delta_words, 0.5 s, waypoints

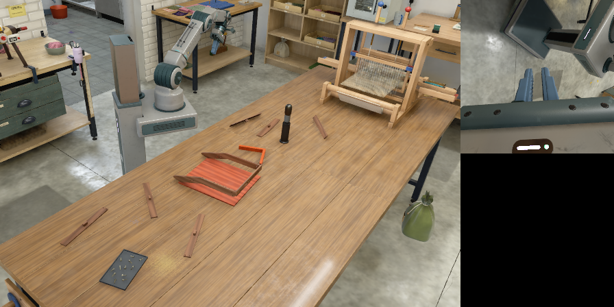R -62 862 2391, -23 80 -55, -31 -60 -74, 13. Base. Camera 1863, 2 55 83, 100 -4 0

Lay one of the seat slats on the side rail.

R down 1 tipaway 0 B630500500
